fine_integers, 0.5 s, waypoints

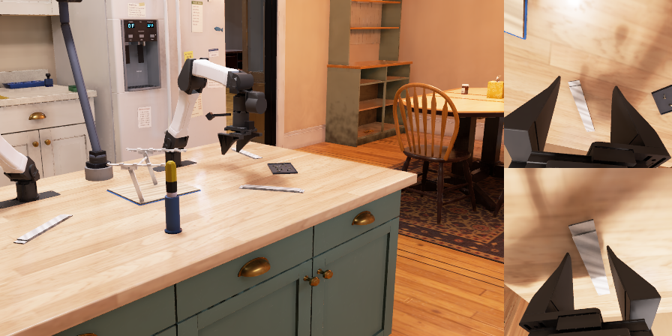R 351 -679 25, 21 5 -98, -17 99 2, 52. L 398 294 118, 1 -5 -100, -9 99 -5, 75. Camera 1772 -1031 548, -67 70 -25, 72 69 0
35057,-67889,2530,-2487,29198,537,5200,39786,29372,11798,-1359,31341,-854,7500

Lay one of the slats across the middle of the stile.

34978,-67514,1323,-2942,29318,347,5200,39787,29367,11797,-1357,31341,-854,7500
